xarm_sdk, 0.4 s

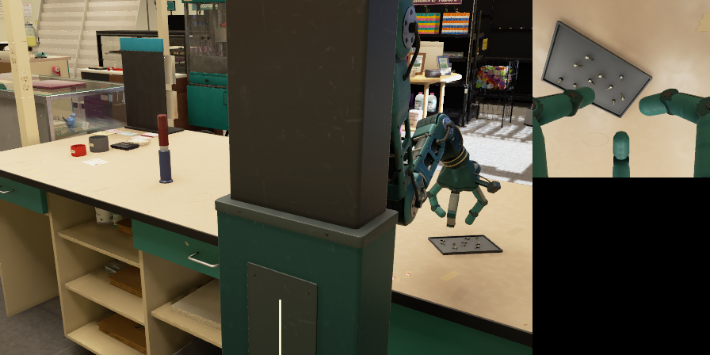R 520 -16 72, 7 5 -100, -68 74 -1, 50, tips 0 -41 148, 25 15 137, -26 15 137. Base. Camera -713 -377 543, 77 57 -28, 60 -80 -1
arm.set_servo_cartesian([520.2, -16.2, 71.8, -179.6, 5.1, -137.4])
arm.set_gripper_position(287)
arm.move_thumb(0.0, -40.7, 148.3)
arm.move_index(25.5, 14.7, 137.3)
arm.move_middle(-25.6, 14.8, 137.3)
base.move(0.0, 0.0, 0.0)

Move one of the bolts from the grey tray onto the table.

arm.set_servo_cartesian([529.3, 5.8, 57.7, -180.3, 5.0, -125.1])
arm.set_gripper_position(149)
arm.move_thumb(0.0, -25.0, 136.7)
arm.move_index(15.6, 8.8, 136.5)
arm.move_middle(-15.7, 8.9, 136.5)
base.move(-0.1, 0.0, 0.0)
